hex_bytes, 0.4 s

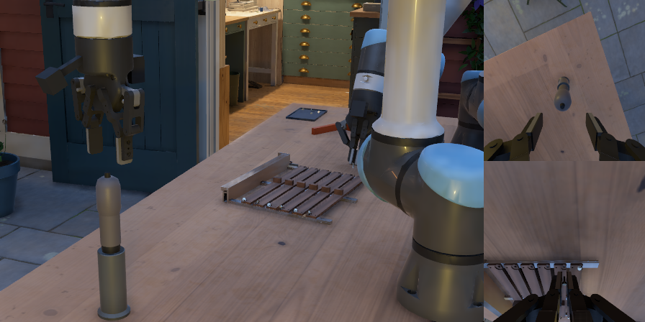R 274 454 1533, -19 92 -34, 87 0 -50, 6. L -180 257 904, 0 100 0, -71 1 70, 63. Camera 513, 0 29 96, 100 -1 0

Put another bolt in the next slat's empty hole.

80480880B7F97F97F9EFC801800800800800800447
